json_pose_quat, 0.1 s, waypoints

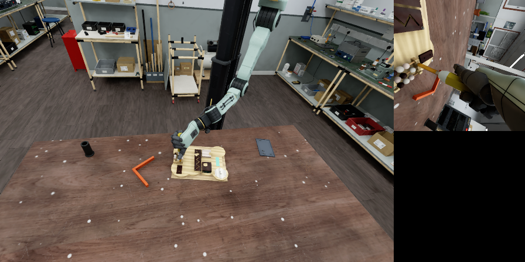R -11 -757 932, -82 -41 -40, 48 -88 -8, 0, tips 80 114 95, 28 40 84, 6 38 69, -16 37 60. Base. Camera 407 -1215 1592, -37 64 -68, 82 57 9
{"arm": {"position": [-0.011, -0.757, 0.932], "rotation": [0.104, 0.805, 0.226, -0.539], "gripper": 0.000, "thumb": [0.080, 0.114, 0.095], "index": [0.028, 0.040, 0.084], "middle": [0.006, 0.038, 0.069], "ring": [-0.016, 0.037, 0.060]}, "base": [0.000, 0.000, 0.000]}

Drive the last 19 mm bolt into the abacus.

{"arm": {"position": [-0.011, -0.756, 0.928], "rotation": [0.101, 0.802, 0.226, -0.543], "thumb": [0.079, 0.114, 0.096], "index": [0.028, 0.041, 0.082], "middle": [0.006, 0.042, 0.068], "ring": [-0.016, 0.042, 0.058]}, "base": [0.000, 0.000, -0.001]}
